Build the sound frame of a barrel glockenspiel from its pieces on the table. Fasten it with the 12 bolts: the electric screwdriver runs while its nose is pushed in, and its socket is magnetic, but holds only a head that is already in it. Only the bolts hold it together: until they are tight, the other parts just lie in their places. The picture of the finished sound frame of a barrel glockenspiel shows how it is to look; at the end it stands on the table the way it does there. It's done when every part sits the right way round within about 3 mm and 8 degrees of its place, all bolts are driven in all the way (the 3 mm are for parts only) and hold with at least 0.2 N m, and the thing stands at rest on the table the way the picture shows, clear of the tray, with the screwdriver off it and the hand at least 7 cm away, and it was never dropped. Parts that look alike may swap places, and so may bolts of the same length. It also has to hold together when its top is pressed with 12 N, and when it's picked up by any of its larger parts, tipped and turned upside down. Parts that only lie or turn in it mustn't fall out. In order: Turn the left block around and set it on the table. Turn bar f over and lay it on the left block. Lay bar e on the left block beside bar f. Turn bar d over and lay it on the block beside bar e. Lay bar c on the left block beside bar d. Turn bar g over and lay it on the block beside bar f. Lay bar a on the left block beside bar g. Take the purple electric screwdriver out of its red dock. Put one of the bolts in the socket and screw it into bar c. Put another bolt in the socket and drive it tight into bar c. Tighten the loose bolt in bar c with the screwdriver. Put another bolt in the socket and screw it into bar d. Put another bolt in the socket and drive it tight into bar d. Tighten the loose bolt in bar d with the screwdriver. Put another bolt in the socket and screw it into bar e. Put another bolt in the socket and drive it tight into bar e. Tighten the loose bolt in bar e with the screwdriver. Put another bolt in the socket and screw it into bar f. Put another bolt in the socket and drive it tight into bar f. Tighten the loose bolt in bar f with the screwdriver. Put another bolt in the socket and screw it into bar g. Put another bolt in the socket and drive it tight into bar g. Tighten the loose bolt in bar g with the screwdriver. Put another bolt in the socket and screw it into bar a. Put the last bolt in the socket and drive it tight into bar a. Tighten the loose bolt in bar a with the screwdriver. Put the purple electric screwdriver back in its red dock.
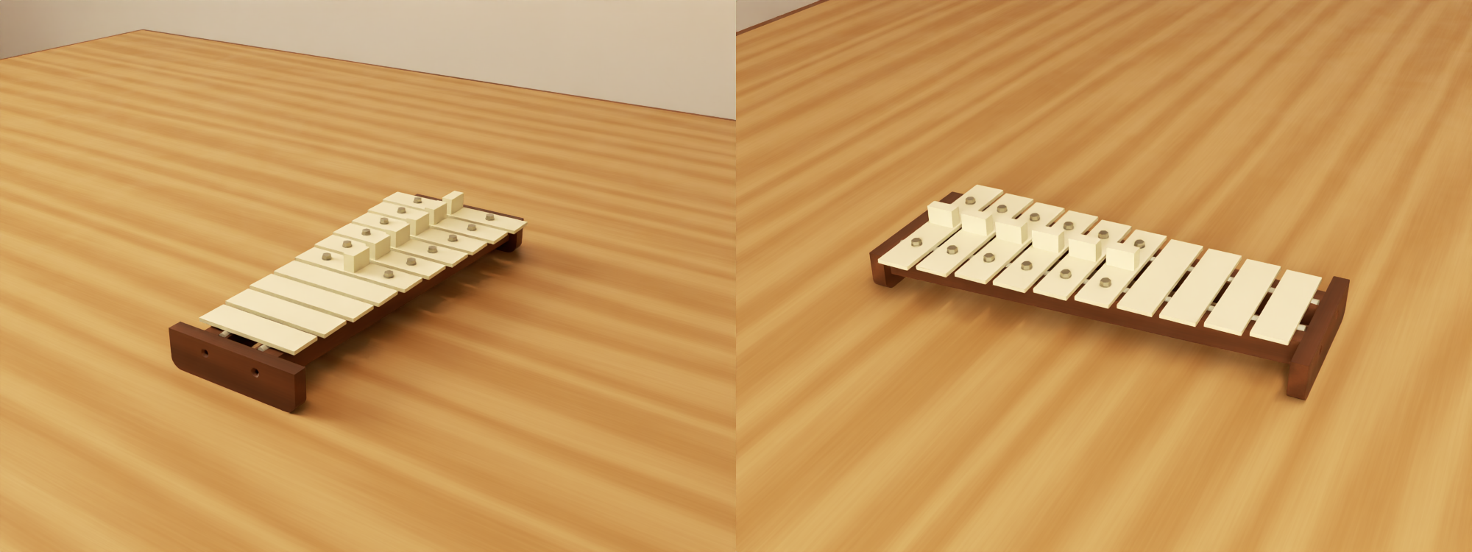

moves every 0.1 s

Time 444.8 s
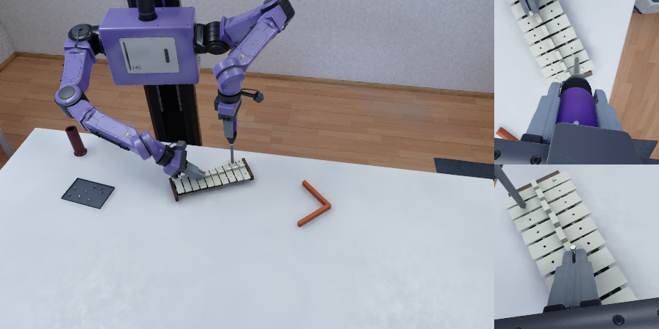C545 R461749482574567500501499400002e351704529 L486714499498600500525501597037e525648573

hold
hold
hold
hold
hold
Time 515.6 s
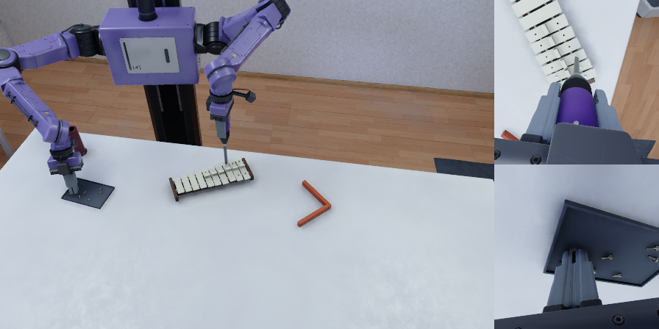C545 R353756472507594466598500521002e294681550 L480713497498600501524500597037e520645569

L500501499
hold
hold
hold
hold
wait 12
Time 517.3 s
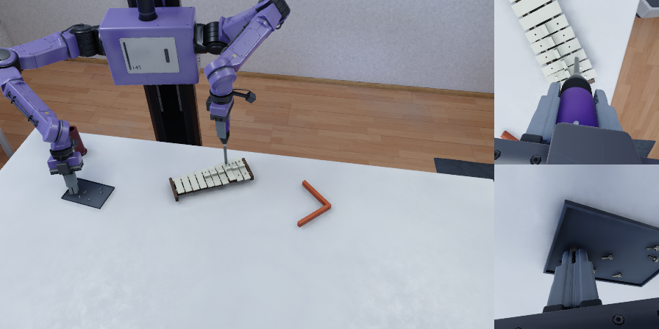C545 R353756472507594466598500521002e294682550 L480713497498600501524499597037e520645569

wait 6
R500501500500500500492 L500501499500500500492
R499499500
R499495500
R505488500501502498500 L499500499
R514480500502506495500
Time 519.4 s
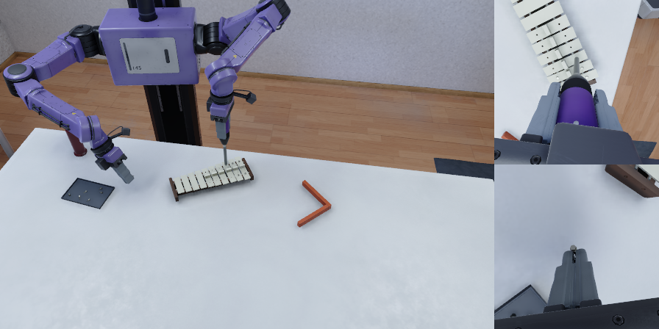C545 R404747476542589485569457441002e314688535 L480713496497600501524500597037e521645569

R575493503525529478500
R576494504526529479500
R576494505527528480500e545527489
R577493506529527481500
R573494505529525482500
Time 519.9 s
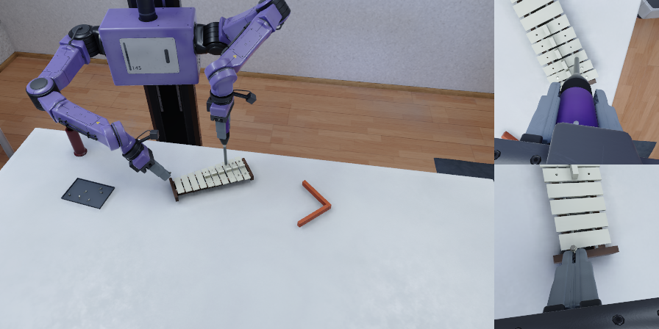C545 R435745478563578496526474407002e333698529 L480713496497600501524500597037e521645569

R567496504527522484500
R550502503521517488500
R531508502513511492500
R514512500507506496500
R504511499
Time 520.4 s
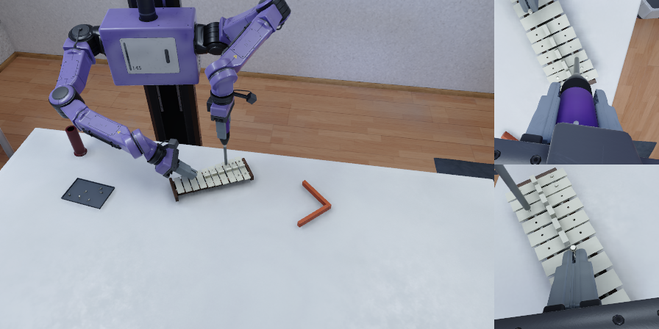C545 R455746480574568501502499400002e347705529 L480713496497600501524500597037e521645569

R501510500
R500507500
R500507500
R499506500
hold
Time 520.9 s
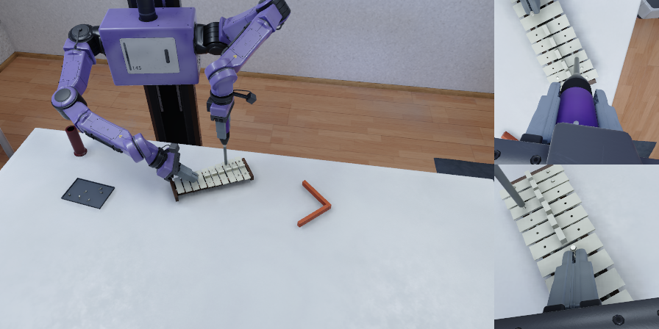C545 R455749479574567501502500400002e348706529 L480713496497600501524500597037e521645569

R499504500
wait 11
L500499500500500500490
hold
L500500500
hold
L499501499
L499501499
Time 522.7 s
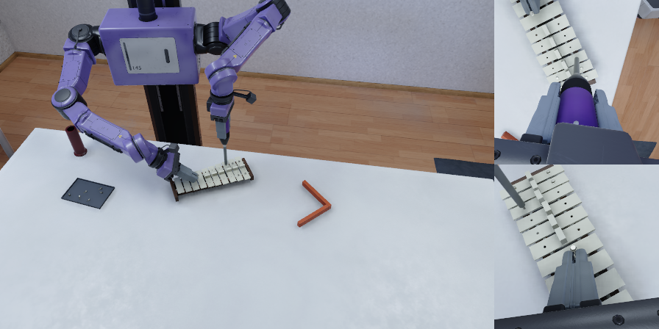C545 R455749479575567501502500400002e348707529 L480713497497600500524500597037e521645569

L499501499
L500501499
L502501499
L502501500
L503500503
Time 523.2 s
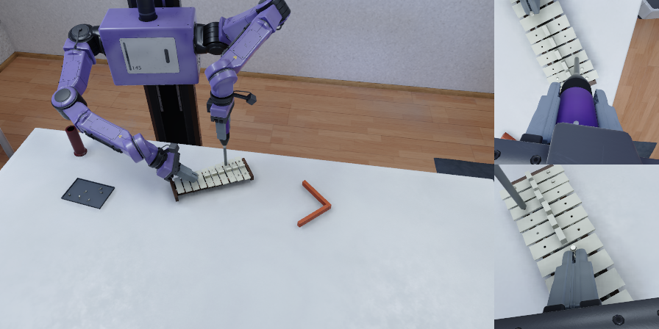C545 R455749479575567501502500400002e348707529 L480714496497600501524500597037e521646569

L500500503
L497500502
L496500499
L497500496
L500500495
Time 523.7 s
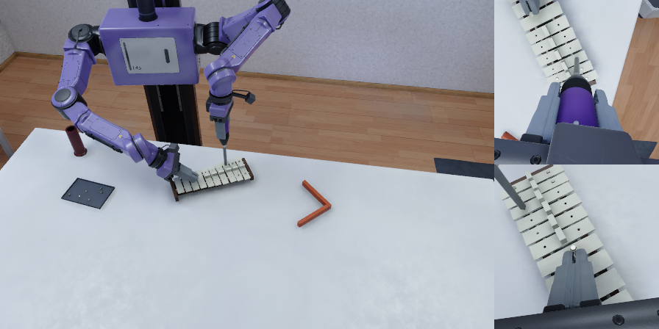C545 R455749479575567501502500400002e348707529 L480714497498600500524500597037e520645569

L503500496
L503500500
L502500503
L500500503
L498500502
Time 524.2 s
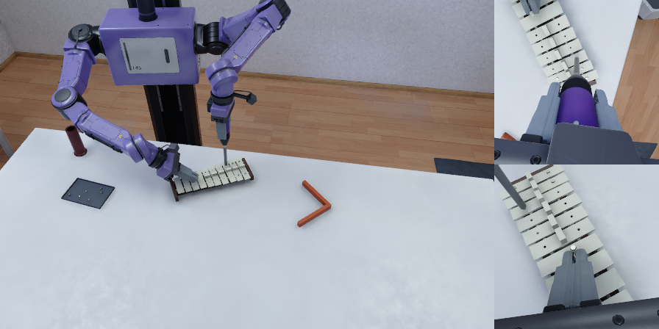C545 R455749479575567501502500400002e348707529 L480714497497600500524501597037e521645569

L497499500
L498499497
L500500497
L502500498
hold
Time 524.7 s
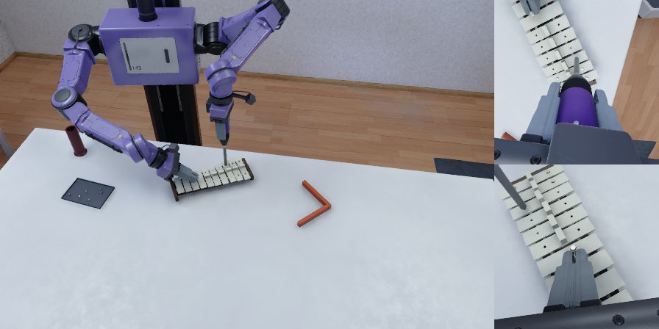C545 R455749479575567501502500400002e348707529 L480714496498600501524500597037e520645569

L501500500
hold
L500500500
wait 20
L500502500
L500504500
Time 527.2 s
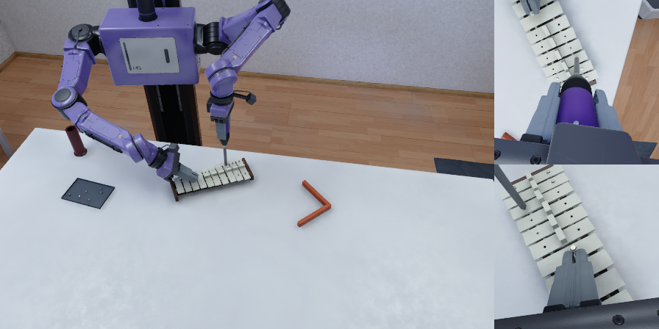C545 R455749479575567501502500400002e348707529 L480714496497600500524500597037e520645569

L500506500
L500506500
L500506500
hold
hold
